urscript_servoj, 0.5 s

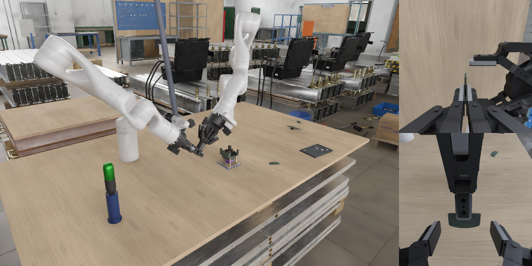R joints -56 56 -63 122 1 31 95, 403 -199 130, 0 74 -67, 100 0 0, 72. L joints 30 38 -15 106 -69 24 23, 401 -158 142, 0 -67 -75, 0 -75 67, 2. Camera 1218 -855 645, -71 59 -38, 64 77 1
servoj([-0.9846, 0.9820, -1.1049, 2.1261, 0.0137, 0.5376, 1.6564]) # right
rq_move(39) # right
servoj([0.5176, 0.6631, -0.2566, 1.8437, -1.2085, 0.4139, 0.3956]) # left
rq_move(250) # left

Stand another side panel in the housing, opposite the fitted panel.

servoj([0.6373, 0.5400, -0.0331, 1.8566, -0.8906, 0.5441, 0.0839]) # left
rq_move(254) # left
